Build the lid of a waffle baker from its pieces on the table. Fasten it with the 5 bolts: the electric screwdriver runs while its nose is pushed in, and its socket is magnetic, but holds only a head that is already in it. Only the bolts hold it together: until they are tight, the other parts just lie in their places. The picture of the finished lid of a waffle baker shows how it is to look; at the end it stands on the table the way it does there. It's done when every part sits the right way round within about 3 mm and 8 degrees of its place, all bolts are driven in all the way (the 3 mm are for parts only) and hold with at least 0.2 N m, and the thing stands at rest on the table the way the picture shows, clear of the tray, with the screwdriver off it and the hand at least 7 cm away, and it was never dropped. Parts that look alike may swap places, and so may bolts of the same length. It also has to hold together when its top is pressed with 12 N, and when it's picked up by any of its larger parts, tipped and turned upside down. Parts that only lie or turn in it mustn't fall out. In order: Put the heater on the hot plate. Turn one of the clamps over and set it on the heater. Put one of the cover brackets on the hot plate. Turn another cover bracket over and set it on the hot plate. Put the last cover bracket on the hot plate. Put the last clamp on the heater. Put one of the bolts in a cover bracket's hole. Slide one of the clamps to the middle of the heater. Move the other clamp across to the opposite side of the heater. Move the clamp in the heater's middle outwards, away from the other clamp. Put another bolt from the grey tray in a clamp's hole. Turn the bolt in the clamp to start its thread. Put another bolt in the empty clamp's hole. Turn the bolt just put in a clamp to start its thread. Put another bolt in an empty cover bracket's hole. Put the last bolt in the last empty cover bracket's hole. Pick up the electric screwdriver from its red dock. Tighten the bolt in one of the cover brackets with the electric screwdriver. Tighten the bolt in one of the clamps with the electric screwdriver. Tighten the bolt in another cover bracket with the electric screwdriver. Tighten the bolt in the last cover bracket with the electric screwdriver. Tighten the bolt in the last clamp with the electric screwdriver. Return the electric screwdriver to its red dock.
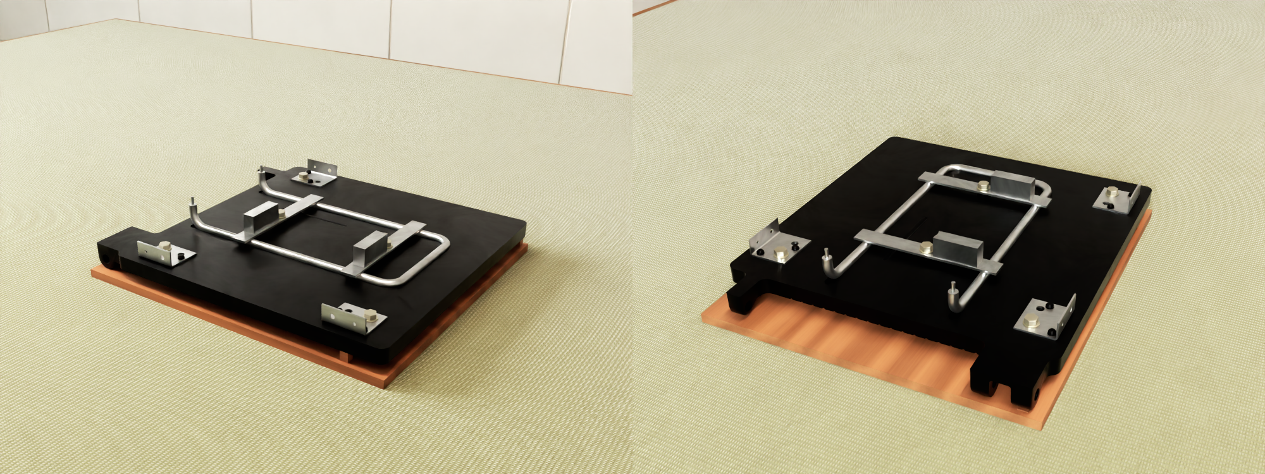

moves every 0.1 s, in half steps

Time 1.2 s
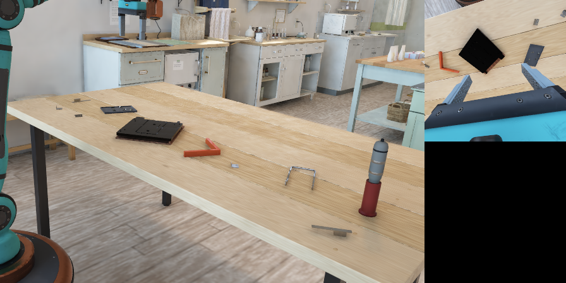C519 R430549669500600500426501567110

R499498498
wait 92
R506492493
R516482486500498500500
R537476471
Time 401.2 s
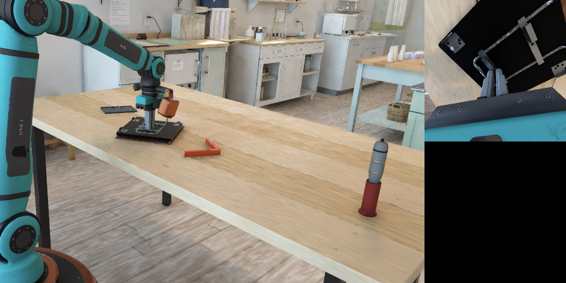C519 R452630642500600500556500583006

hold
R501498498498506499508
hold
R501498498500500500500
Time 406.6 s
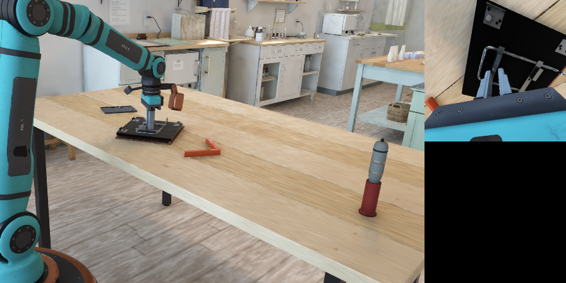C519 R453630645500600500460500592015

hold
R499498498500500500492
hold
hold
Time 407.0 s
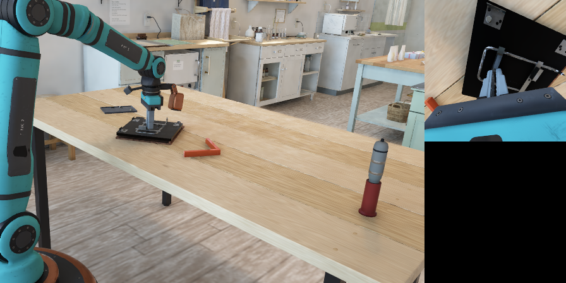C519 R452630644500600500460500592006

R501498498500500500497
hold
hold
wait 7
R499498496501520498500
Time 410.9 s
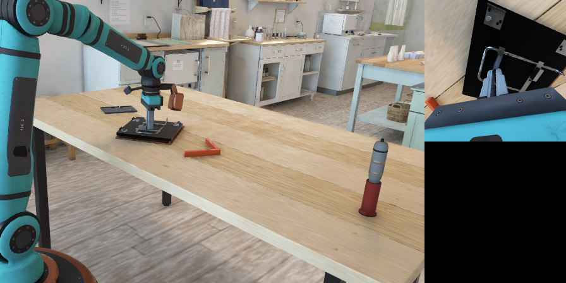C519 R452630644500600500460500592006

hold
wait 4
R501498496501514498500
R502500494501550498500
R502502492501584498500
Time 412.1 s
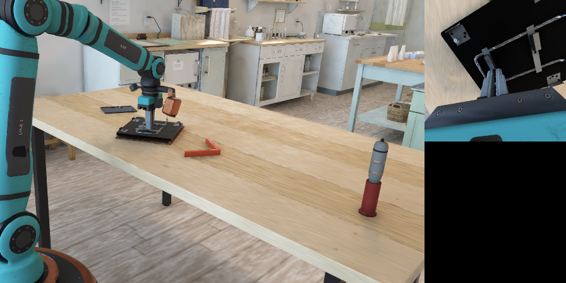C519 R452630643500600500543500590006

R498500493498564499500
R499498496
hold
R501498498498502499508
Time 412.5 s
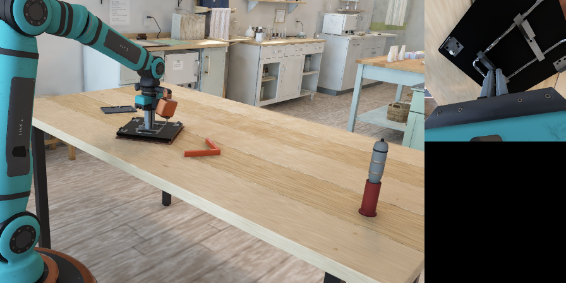C519 R452630642500600500559500580006

hold
hold
hold
R500498500500484500500
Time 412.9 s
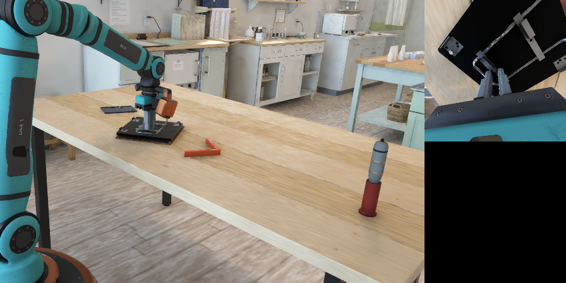C519 R452630642500600499560501580014

R499498502500448500500
R501498502500414500500
R501498504500394500500
R501498504502388501500
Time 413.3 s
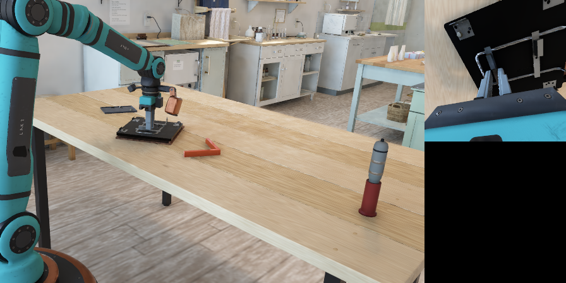C519 R453630643500600499522501598014

R500498506502386501500
R499498504502400501500
R499498502501436498500
R498498499501472498493
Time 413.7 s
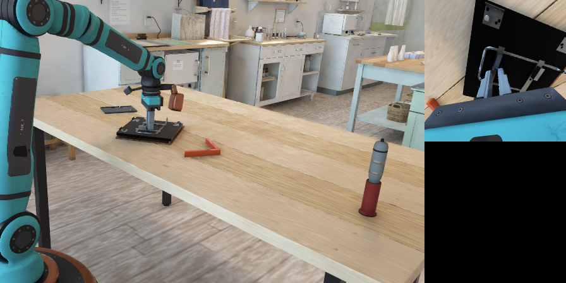C519 R453630644501600500461501592012

hold
R499498498500500500497
hold
hold
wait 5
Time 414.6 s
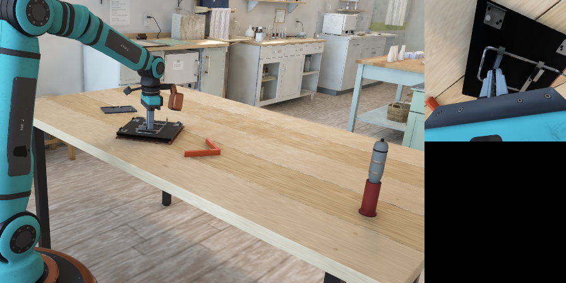C519 R453630644501600500460501592006

R499498498500506500500
R499500496500538500500
R500502492499576502500
R498502491501604502500
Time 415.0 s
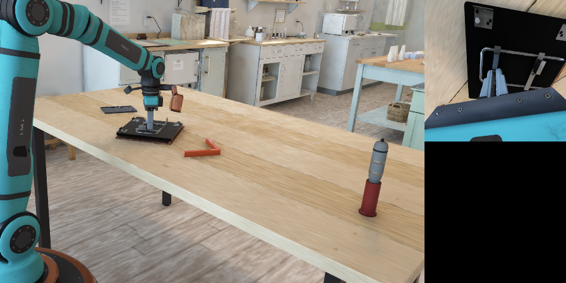C519 R453630644501600500486500599006

R498500491500614500500
R496498491500616500500
R496494491500608500500
R496494493499576502500
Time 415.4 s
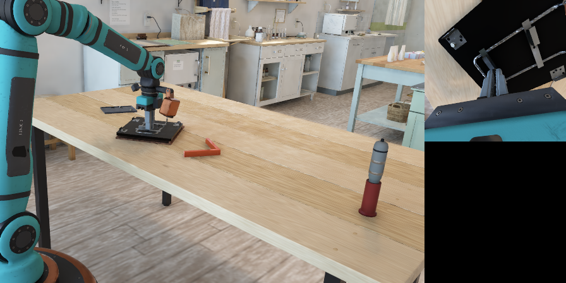C519 R452630642501600500552499586006

hold
hold
hold
R499492498500500500500
hold
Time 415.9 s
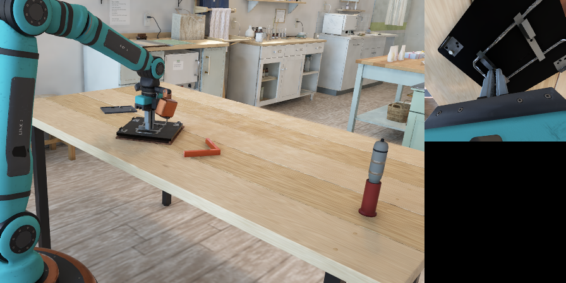C519 R452630642500600500560500580006

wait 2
R499496498
R499498498
hold
R499500498500498500508
hold
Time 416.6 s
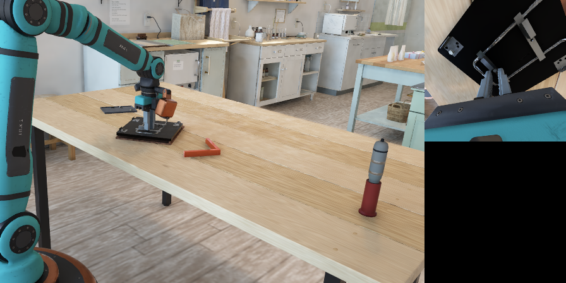C519 R452630642501600500560500580014

hold
R502492499
R505486495
R505486495
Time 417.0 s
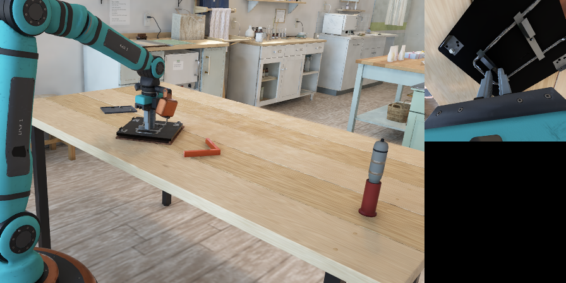C519 R453629642501600500559500580014

hold
hold
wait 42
R498490499
R498478501
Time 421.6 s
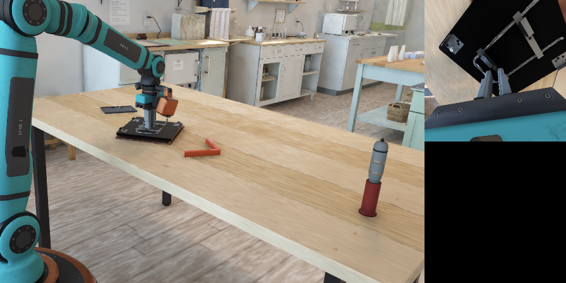C519 R453628642501600500559500580014

R493464510498500499500
R484454529499498498500
R471456552495498495500
R459466580493496490500
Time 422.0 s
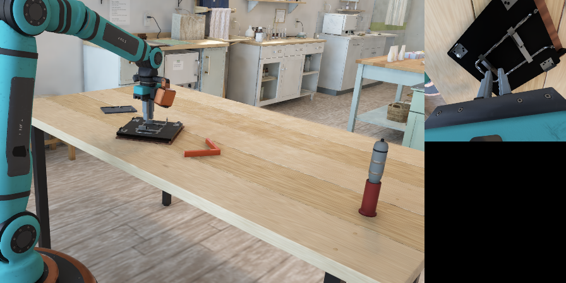C519 R450621648503600498559500581014

R452482597490494485500
R448492604488494482500
R446496601486494482500
R446496601486494482500
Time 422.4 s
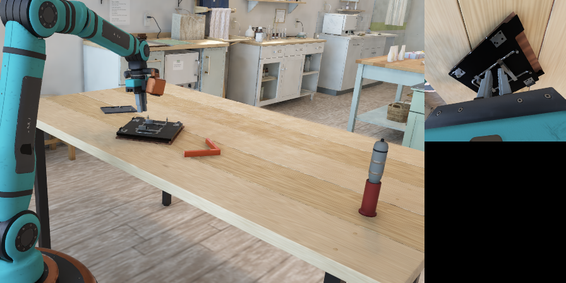C519 R441620666514599490556501583014

R448498604488494482500
R449500606489494480500
R450500604489494480500
R450500604489494480500
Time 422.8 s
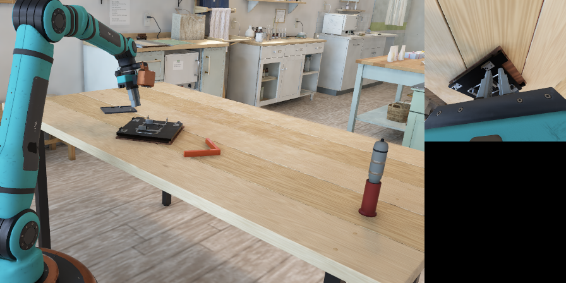C519 R433620683524596484553501585014

R450498604489494480500
R450498604489494480500
R448498604489494480503
R446498603489494480500
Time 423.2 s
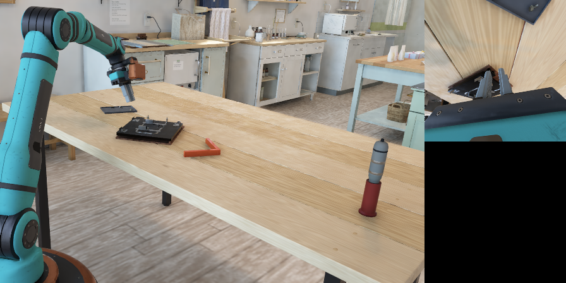C519 R423620704538590477550501587017

R444498603489494480496
R446498603491494481500
R448500604491494481500
R450500604490494478500
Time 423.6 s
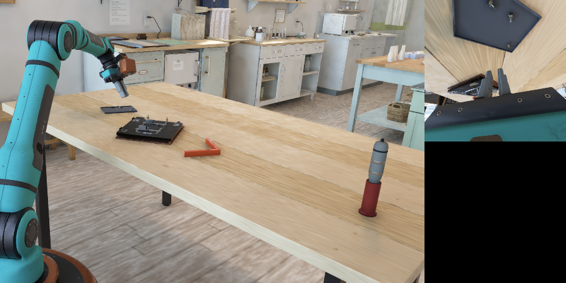C519 R414620723549583473547501588012

R452506597488494476500
R458520584487494473500
R466534561487496473500
R478544540489498474500
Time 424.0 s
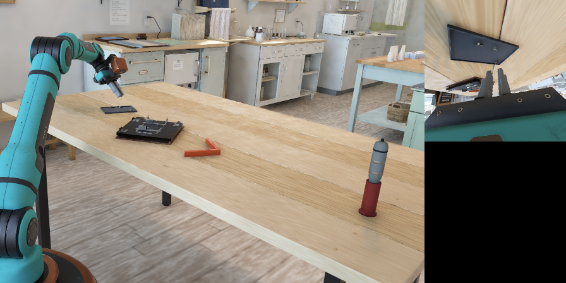C519 R406624737562572469544501590012

R488544520491498479500
R496534507492498483500
R498520501495498488500
R500510500
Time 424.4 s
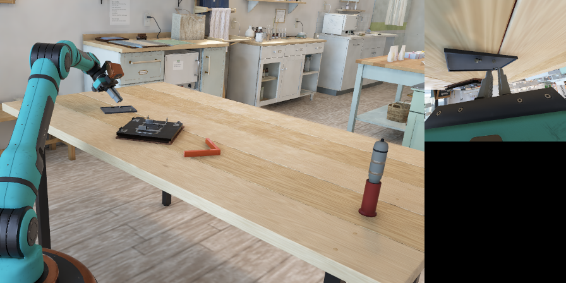C519 R405630739569564466544500590012

hold
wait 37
R501498498
R502510499
R505520497
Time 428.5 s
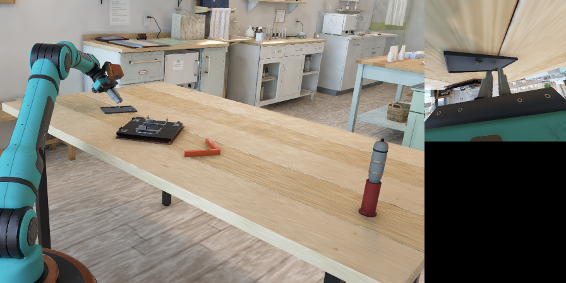C519 R405631739569564466544500590012

R505526497
R503522497
R501514498
hold
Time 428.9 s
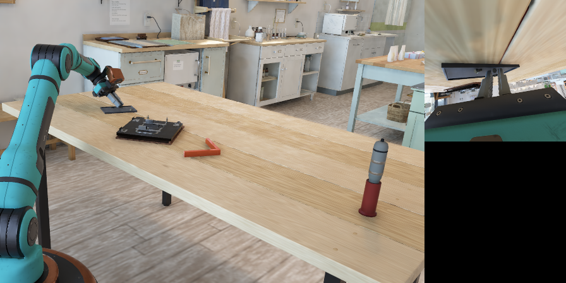C519 R406636739569564466544500590012

hold
hold
hold
R501496498500502500488
hold
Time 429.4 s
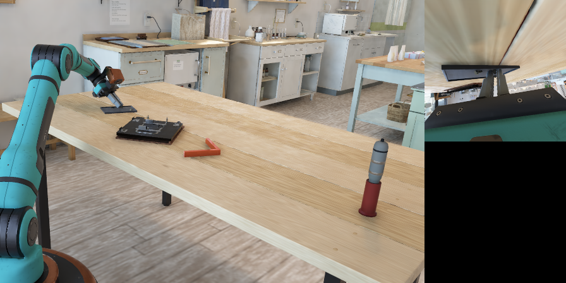C519 R406636739569564466544500590007

hold
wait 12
R501492496
R501482496501498502500
R505466491504498509500
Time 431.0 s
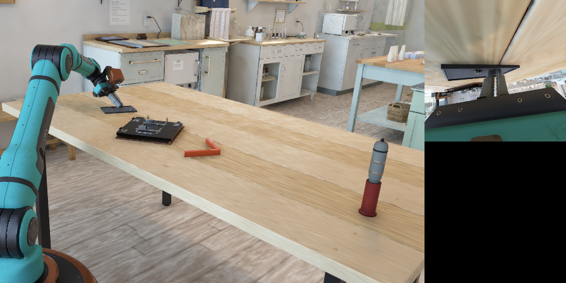C519 R406635739569564466544501590006

R511448482510498522500
R524442465516496532500
R540448441520494541500
R554462418520490545500
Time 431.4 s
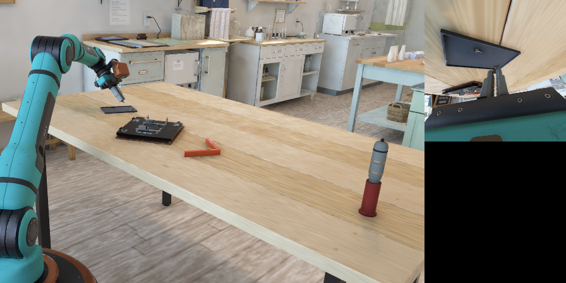C519 R410627734559576472542501591006

R565474404520490545500
R568480399519490543500
R568484399515490542500
R568484399515488542500
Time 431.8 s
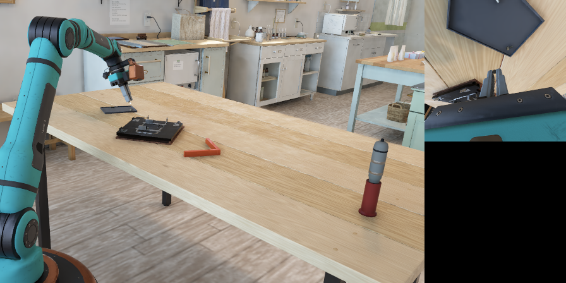C519 R421624717537592485536501593006

R569484397513488541500
R569484397513488541500
R569486397513490541500
R568486399513490541500
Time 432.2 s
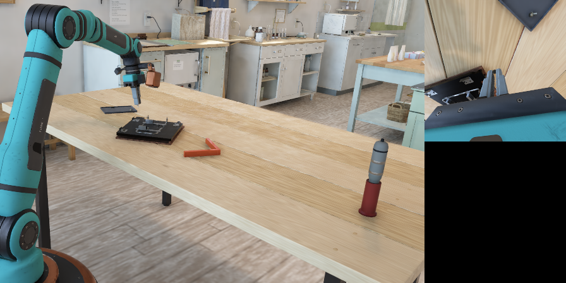C519 R433622700513599495529501596006

R568486399511490541500
R566486398511488543500
R566488398509488542500
R563492403509488542500
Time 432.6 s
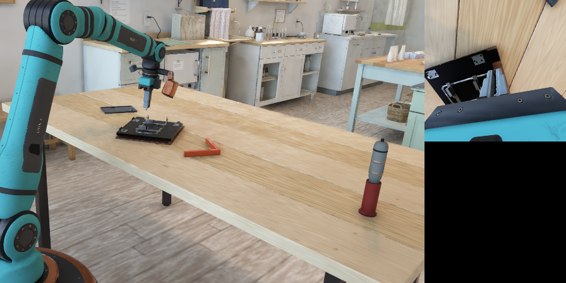C519 R445620682488599502522500598006

R557498408508490540500
R549510422506492537500
R538522438503494532500
R526530460503494526500
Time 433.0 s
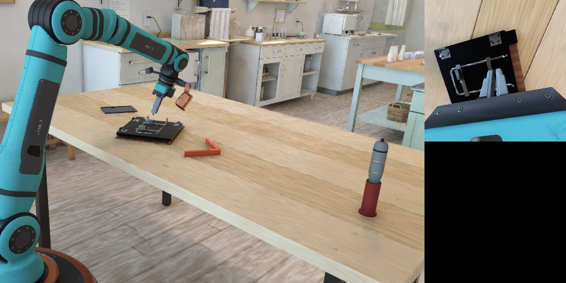C519 R454622668465594506516500599006

R515530475501496517500
R506522487502498509500
hold
hold
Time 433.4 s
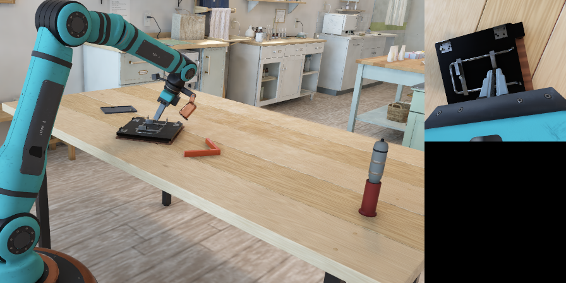C519 R456626665458590506515500599006

R501498498500500500500
hold
hold
hold
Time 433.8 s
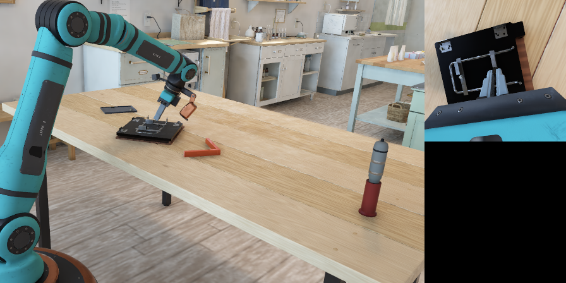C519 R456627665458590506515500599006

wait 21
R499498498
R498500499
R498504499
R498506499
R499506498
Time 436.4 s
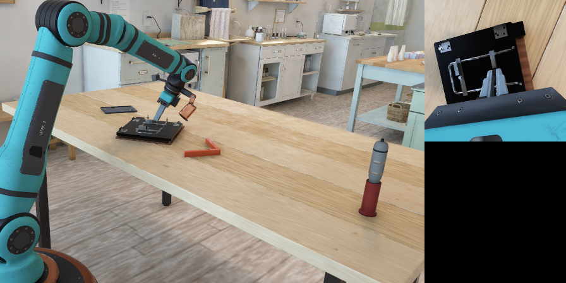C519 R456627665458590506515500599006

R499504498
R499502498
R499502498
R499502498
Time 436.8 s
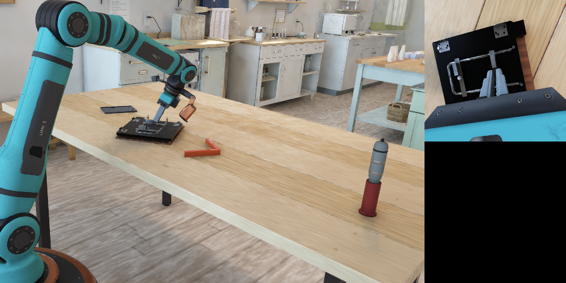C519 R456628665458590506515500599006

hold
R500502500
hold
R499498498
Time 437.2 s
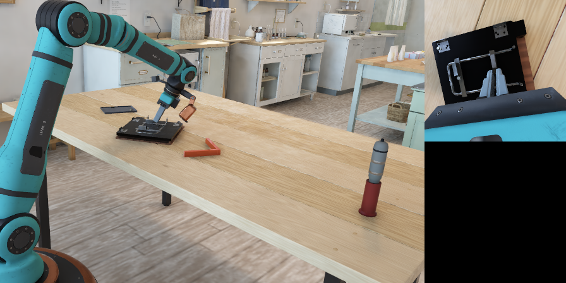C519 R456629665457590506515500599006

R499498498
hold
hold
hold
hold
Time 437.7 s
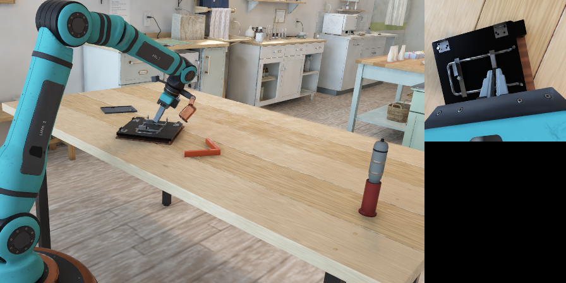C519 R456629665458590506515500599006

hold
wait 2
R500500500
R502500501
hold
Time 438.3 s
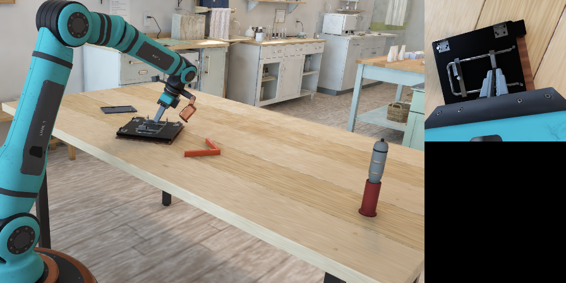C519 R456629665457590506515500599006

R500500500
hold
R498500499
R496500499
hold
R497500497
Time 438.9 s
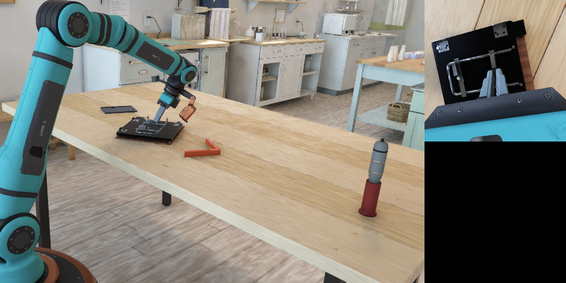C519 R456629665458590506515500599006

R497500495
R499500496
hold
R501498498
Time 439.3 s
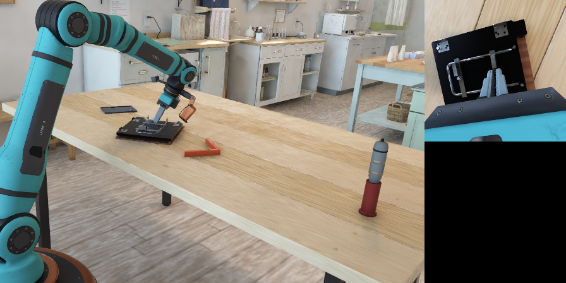C519 R455629665458590506515500599006

R500496500
R500500500
R499504502
R499506502
R499504502
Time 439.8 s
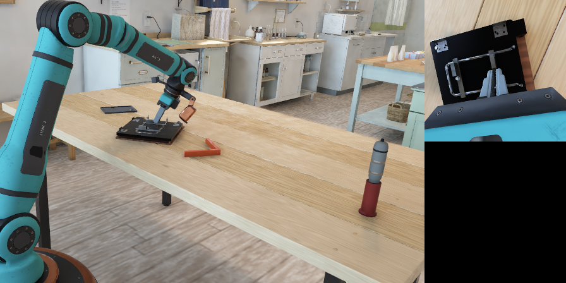C519 R456630665458590506515500599006

R500502500
hold
hold
R499500498
hold
hold
R499500498
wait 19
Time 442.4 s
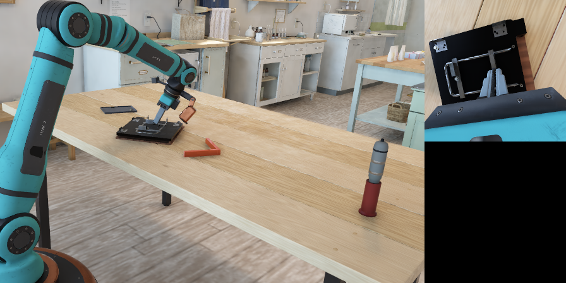C519 R455630665457590506515500599006

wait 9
R498500499
hold
R496500499
R497500497
R499500496
hold
hold
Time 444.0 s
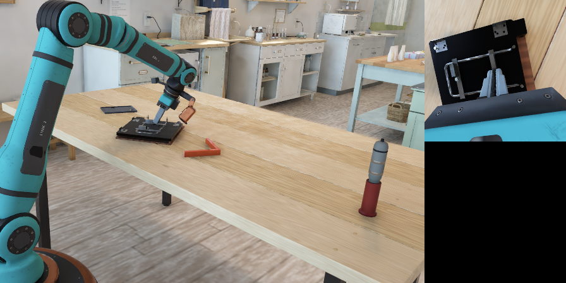C519 R455630665457590506515500599006

hold
hold
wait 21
R501498498500500500515
R501498498500500500508
